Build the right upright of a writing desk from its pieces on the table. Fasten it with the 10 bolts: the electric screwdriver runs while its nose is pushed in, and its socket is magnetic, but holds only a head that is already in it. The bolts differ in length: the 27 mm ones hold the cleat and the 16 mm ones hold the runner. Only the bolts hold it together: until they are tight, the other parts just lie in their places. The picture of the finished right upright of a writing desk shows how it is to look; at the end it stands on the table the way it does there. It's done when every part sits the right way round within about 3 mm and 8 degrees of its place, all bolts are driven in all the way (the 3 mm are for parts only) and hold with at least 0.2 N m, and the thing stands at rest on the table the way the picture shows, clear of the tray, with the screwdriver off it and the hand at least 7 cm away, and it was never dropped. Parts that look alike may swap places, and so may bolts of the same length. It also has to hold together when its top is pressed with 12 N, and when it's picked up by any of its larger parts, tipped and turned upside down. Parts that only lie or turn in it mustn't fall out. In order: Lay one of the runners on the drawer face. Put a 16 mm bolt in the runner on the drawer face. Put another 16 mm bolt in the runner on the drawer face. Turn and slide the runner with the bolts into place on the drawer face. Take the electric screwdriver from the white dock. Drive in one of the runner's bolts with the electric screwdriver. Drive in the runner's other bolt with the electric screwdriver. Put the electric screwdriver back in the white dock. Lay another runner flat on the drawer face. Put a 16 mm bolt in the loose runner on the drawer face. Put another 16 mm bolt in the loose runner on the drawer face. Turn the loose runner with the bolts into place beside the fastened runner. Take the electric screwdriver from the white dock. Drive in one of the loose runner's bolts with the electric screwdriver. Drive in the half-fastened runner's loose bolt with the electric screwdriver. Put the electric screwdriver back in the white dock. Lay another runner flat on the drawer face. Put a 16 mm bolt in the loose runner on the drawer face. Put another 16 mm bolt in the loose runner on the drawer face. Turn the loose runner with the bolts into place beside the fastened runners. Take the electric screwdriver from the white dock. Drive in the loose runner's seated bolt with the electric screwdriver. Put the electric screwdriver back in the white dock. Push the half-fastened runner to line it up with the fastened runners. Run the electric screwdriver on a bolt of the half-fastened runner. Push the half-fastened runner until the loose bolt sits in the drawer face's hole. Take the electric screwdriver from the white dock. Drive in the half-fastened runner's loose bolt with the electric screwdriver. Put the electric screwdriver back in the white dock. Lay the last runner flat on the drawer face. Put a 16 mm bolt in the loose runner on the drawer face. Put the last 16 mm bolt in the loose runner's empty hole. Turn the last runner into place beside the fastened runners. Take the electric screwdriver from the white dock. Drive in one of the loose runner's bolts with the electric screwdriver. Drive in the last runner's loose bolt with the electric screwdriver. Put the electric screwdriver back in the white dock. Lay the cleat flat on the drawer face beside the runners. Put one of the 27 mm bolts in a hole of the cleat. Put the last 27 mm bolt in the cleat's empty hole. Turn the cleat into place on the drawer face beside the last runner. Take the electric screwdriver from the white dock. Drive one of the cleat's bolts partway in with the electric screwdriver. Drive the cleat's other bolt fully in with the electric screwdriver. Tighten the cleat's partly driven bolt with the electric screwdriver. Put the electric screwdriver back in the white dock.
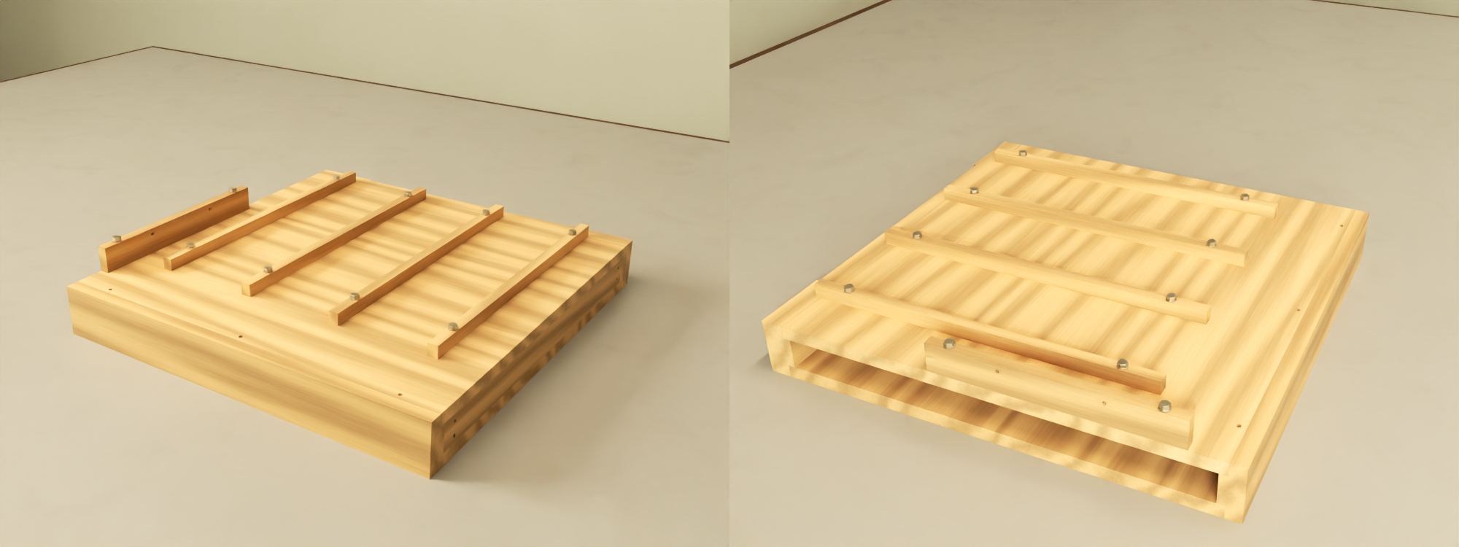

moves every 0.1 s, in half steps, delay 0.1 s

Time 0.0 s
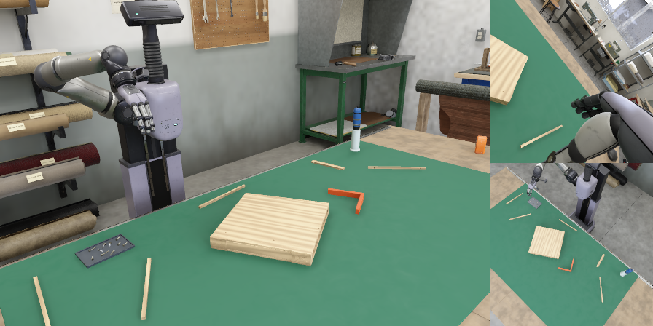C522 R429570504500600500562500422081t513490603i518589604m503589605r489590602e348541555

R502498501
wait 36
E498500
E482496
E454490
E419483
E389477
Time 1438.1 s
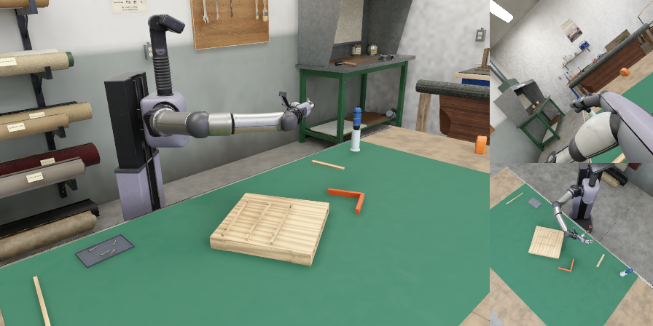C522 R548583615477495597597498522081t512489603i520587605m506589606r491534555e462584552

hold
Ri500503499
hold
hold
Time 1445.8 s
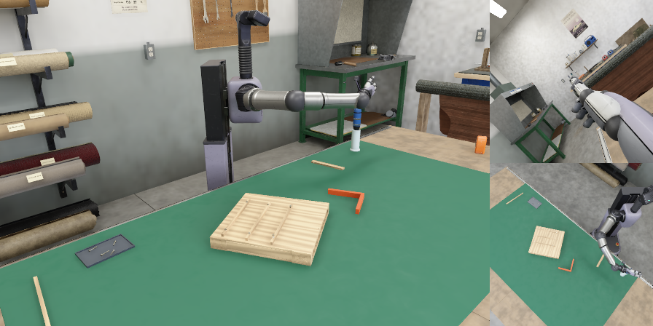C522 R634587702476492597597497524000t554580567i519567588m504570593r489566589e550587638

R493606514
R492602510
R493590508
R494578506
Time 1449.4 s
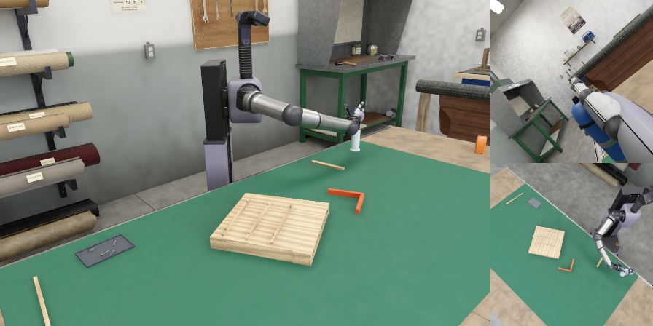C522 R625617705476492597597497524000t555580567i519554580m504550579r490550579e546601634

Rr500497497
Ri500496497m501497495r500497497
Rm501497496
hold
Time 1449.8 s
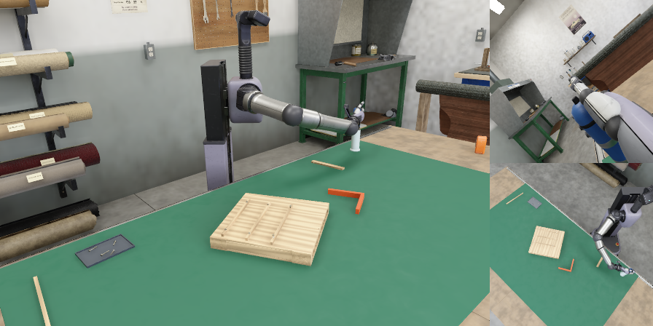C522 R625616706476492597597497524000t556580566i519553580m503548579r490547578e546601635

Rr500498498
hold
Ri500498498m500498497
hold
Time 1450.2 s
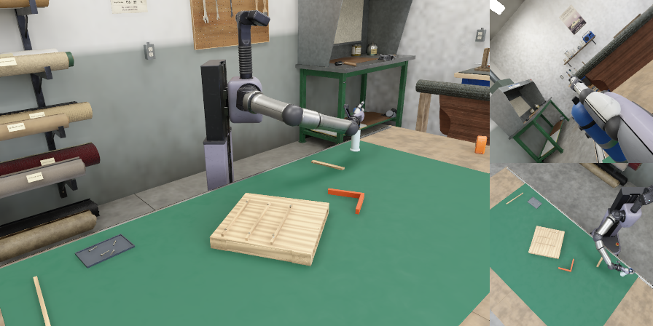C522 R625616706476492597597497524000t556580566i519552580m504548579r490547577e546601635

hold
hold
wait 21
R498490499
R498474499
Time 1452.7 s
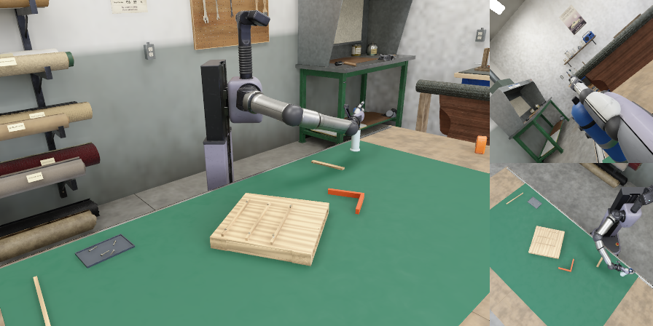C522 R625616706476492597597497524000t556580566i519552580m503547579r489546577e546601635

R496450499
R496424499498502499500
R496408501
R495400502
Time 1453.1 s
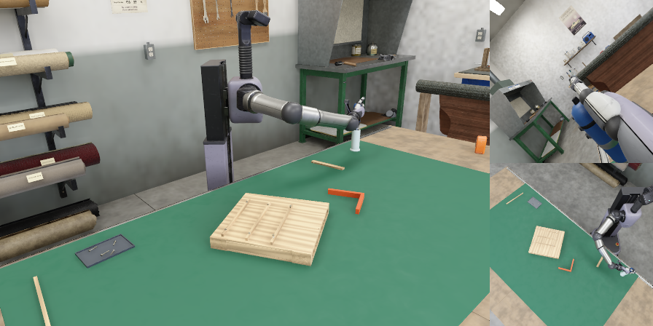C522 R625609705476491597597497524000t556580566i519552580m503547579r489546577e545598634

R497400503
R497402503
R497412501
R497424503
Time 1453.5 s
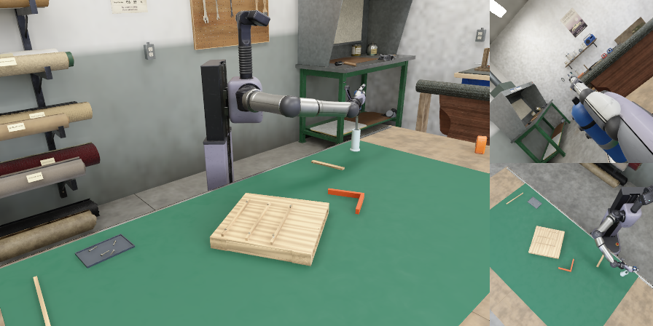C522 R625594705476492597597497523000t556580566i519552580m503547579r489546577e544591632

R497444503
hold
R497484503498500499500
hold
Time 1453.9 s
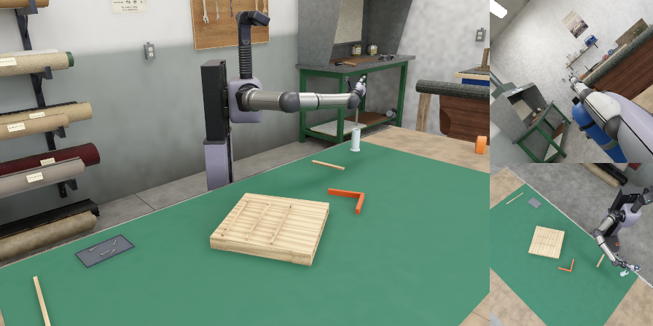C522 R625586705476492597597497523000t556580566i519552580m503547579r490546577e543586632

R499496502r500499498
hold
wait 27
E494500
E476500
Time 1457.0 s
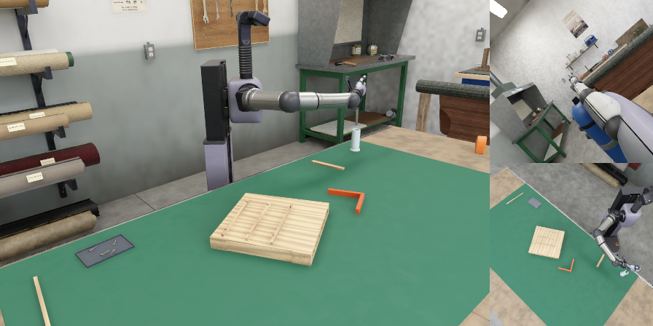C522 R625586705476492597597497523000t556580566i519552580m504547579r489545577e543586632

E449500
E419501
E390501
E366501
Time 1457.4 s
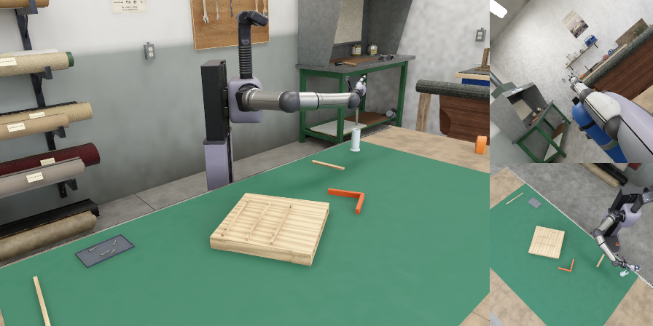C522 R625586705476492597597497523000t556580566i519552580m504547579r489545577e543586632

E348501
R496496502 E338502
E337502
E343502
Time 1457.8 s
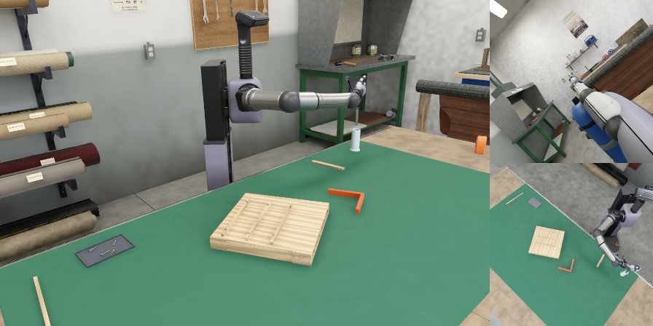C522 R625586705476492597597497523000t556580566i519552580m504547579r489545577e543586632

E358501
E380501
E409501
E441500
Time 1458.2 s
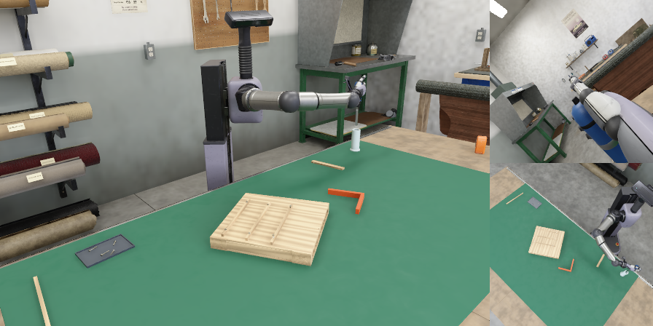C522 R625586705476492597597497523000t556580566i519552580m504547579r489545577e543586632

hold
hold
hold
hold
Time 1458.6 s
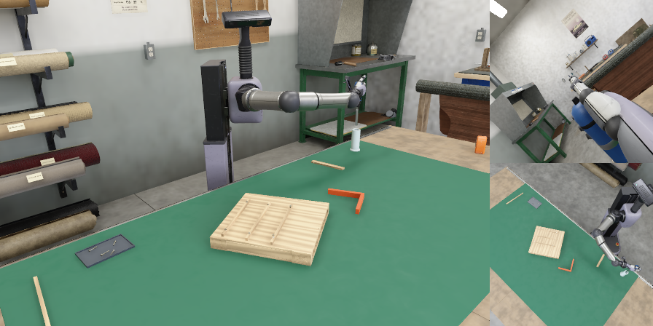C522 R625586705476492597597497523000t556580566i519552580m504547579r489545577e543586632

hold
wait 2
B499499500
B494494503
B486485507
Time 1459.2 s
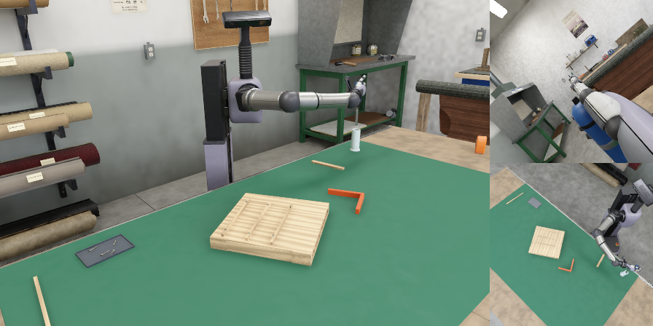C522 R625586705476492597597497524000t556580566i519552580m504547579r489545577e543586632

B477474511
B469465514
B463459517
B460456519
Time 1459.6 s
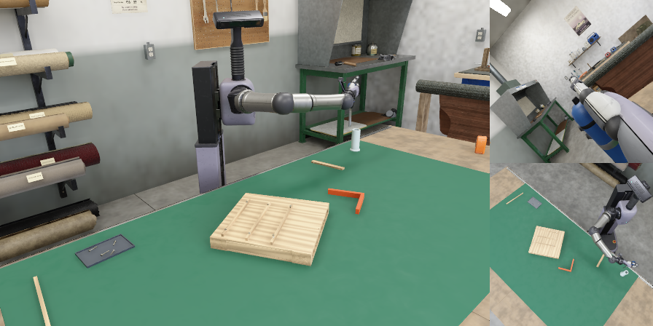C522 R613586699473492596596497527000t556580566i519552580m504547579r489545577e535586624

B459455520
B461456519
B465460517
B470467514
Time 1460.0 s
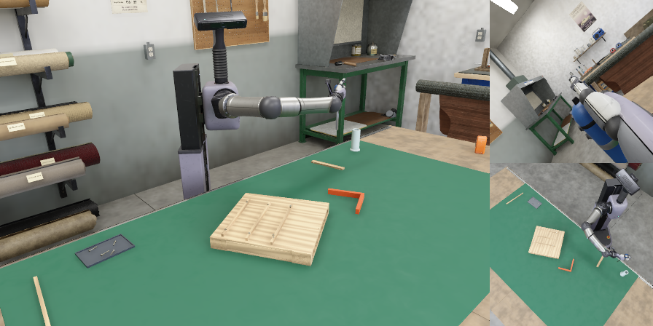C522 R595585688467492594595497533000t556580566i519552580m504547579r489545577e522586610

B478476511
B487486506
B494494503
B492493503
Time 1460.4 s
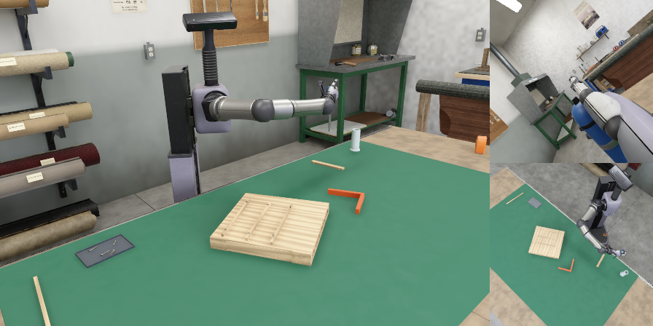C522 R587585683465492593594497535000t556580566i519552580m504547579r489545577e515586601

B483486507
B472476512
B463468516
B457463518
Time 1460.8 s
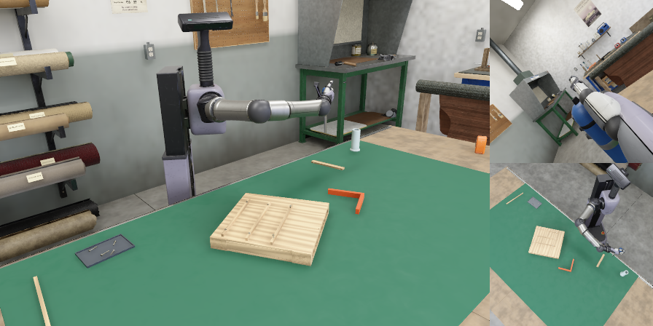C522 R579586680462492592593497538000t556580566i519552580m504547579r489545577e510586596

B454461519
B454460519
B456462519
B461466517
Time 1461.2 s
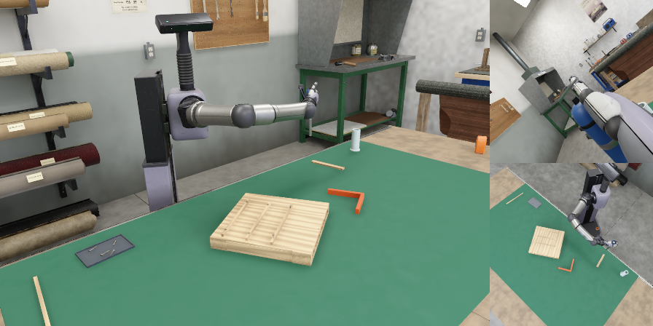C522 R560586669457492590590497543000t556580566i519552580m504547579r489545577e497586583

B468473514
B477481510
B487489505
hold
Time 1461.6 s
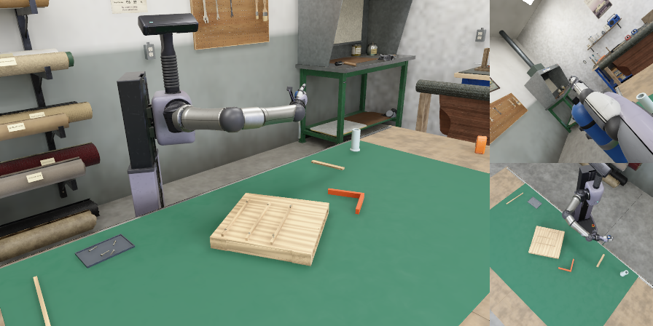C522 R548585662454492588589497546000t556580566i519552580m504547578r489545576e487586573

hold
hold
hold
hold
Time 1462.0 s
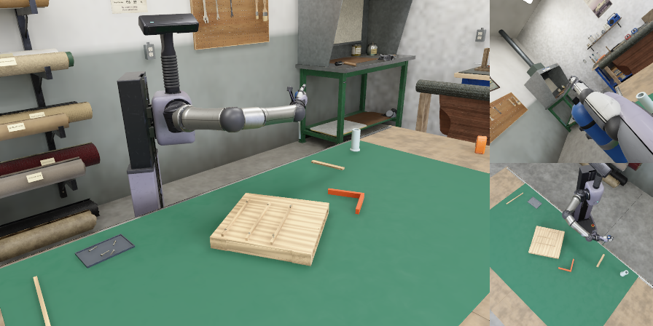C522 R548586663454492588589497546000t556580566i519552580m504547578r489545576e487586572

hold
hold
hold
hold
hold
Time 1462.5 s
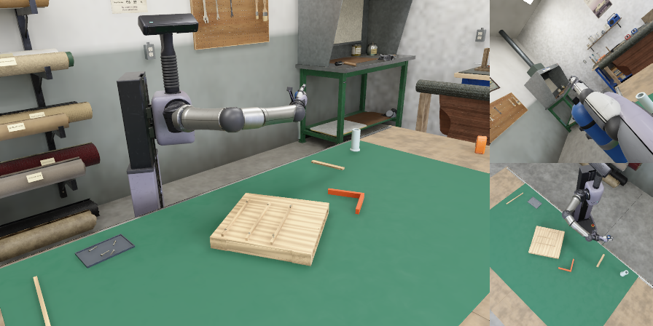C522 R548586662454492588589497546000t556580566i519552580m504547578r489545576e487586572

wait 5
R494496485498504499500
R491496463498510499500
R484494427501518498500
R476494395501526498500
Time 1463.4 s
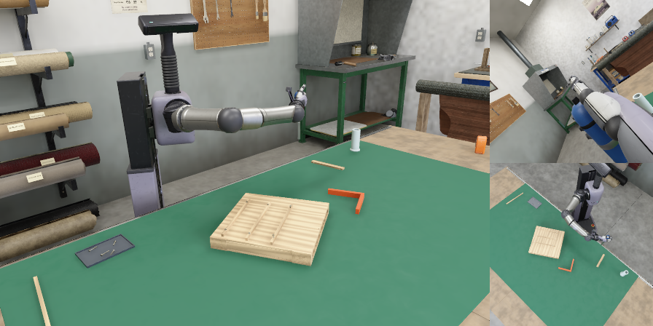C522 R548586659456492590590497544000t556580566i519552580m504547578r489545576e485586570

R473496375501530498500
R475498365501532498500
R474498362501534498500
R473500364500534500500
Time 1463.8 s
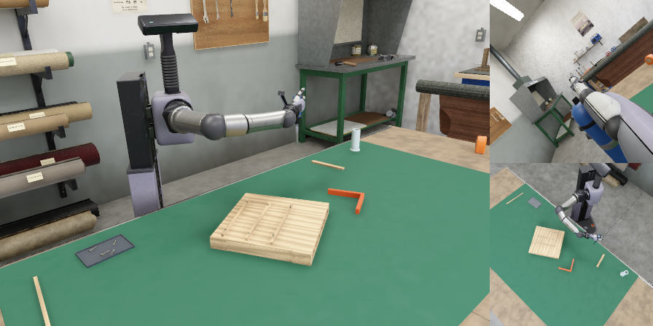C522 R545585640472491595596497528000t556580566i519552580m504547578r489545576e472588558

R471498363500534500500
R469498362501534498500
R472498361499534497500
R472498361499534497500
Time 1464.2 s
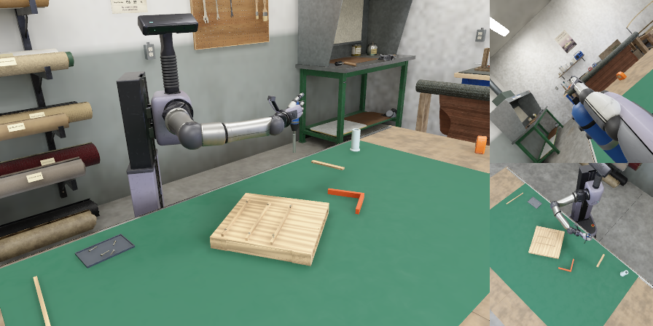C522 R542585618490491599600496509000t556580566i519552580m504547578r489545576e455592549

R474496362500534500500
R474496362500536500500
R473494364501536498500
R473494364501536498500e423518498
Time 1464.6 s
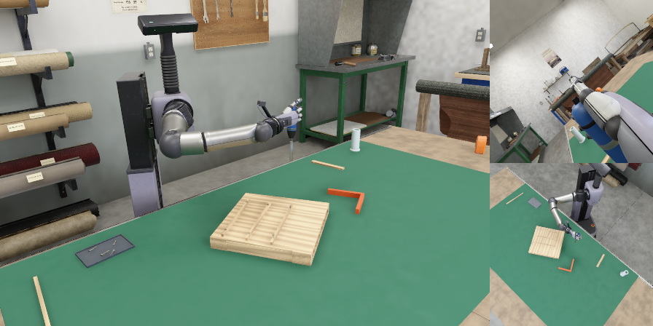C522 R538585595510490599599496490000t556580566i519552580m504547578r489545576e439597545

R470494364501534498500
R470498364500534500500
R472498361500534500500
R474500362500536500500
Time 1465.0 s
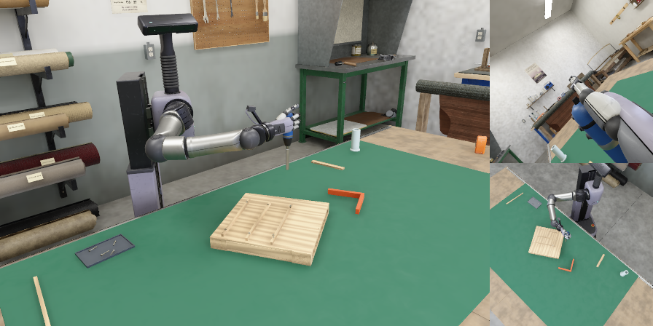C522 R535585574528489595596496471000t556580566i519552580m504547578r489545576e427600545

R477498361500536500500
R477496361500536500500
R476494363500536500500
R475492365500536500500
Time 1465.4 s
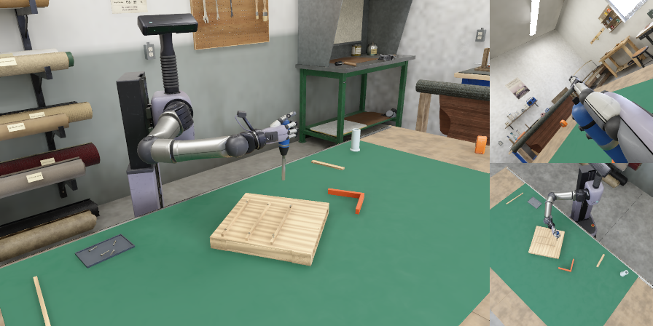C522 R532585551546489588588496453000t556580566i519552580m504547578r489545576e421602546

R474494366501536498500
R473496368501536498500
R473498368501536498500
R473498368500536500500
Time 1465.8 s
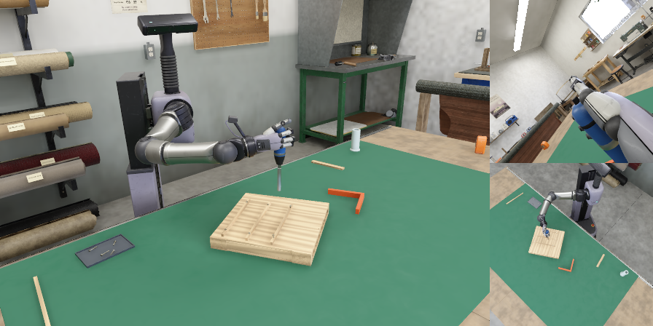C522 R528585529562487577578496437000t556580566i519552580m504547578r489545576e419602547

R473498368500536500500r501499498
R475498367500534500500
R479514381500532500500
R483538399500528500500m500499497
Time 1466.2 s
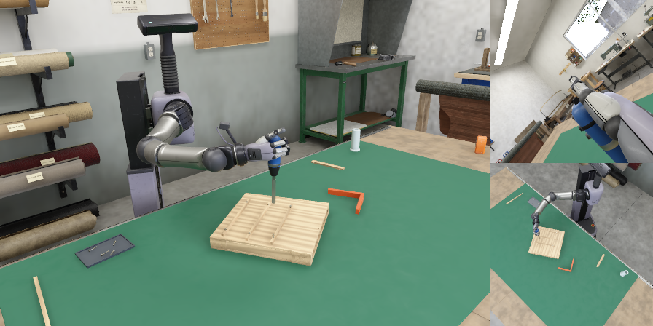C522 R525585507575487564564496424000t556580566i519552580m504546578r490545576e420602546

R489560430500520500500
R494568462
R497562485
R501548498m500499497r499499498
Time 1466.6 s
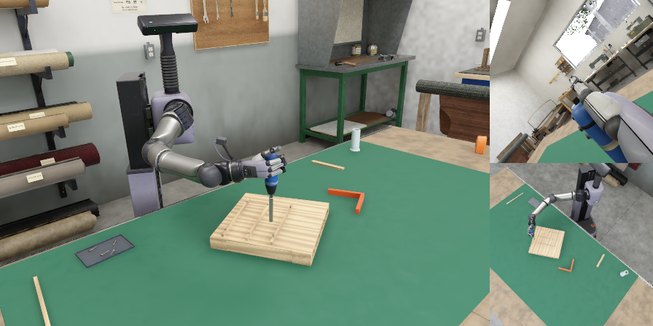C522 R523594495582486556556496417000t556580566i519551580m505546578r491545576e424604546

R501530503499502502500
R501516503
hold
hold
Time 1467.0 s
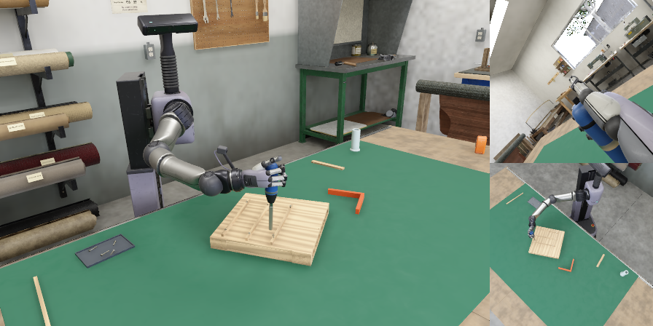C522 R523599495582486555555496417000t556580566i519551580m504546578r489544576e425606546

R501496503499500502500
hold
R500496504
hold
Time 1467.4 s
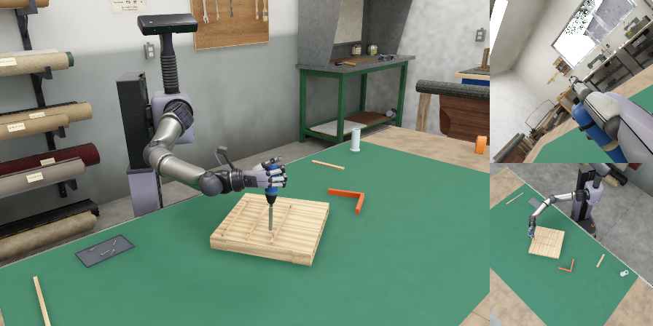C522 R523599495582487555555496417000t556580566i519551580m504546578r489544576e425606546

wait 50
R496498503499500497500
R493502501498500492500
R490504501497500489500
R487506502496500486500
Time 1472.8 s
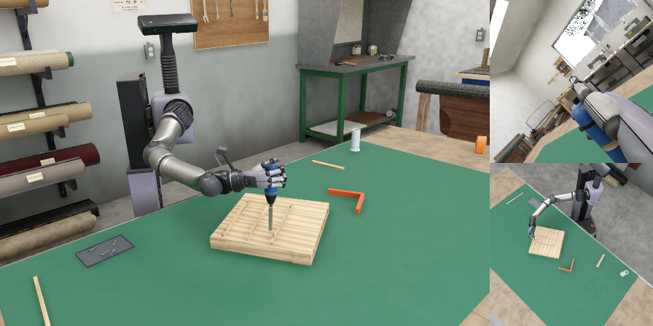C522 R523600495582486555555495417000t556580566i519551580m504546578r489544576e425607546

R489508503495500488500
R494510503
hold
hold
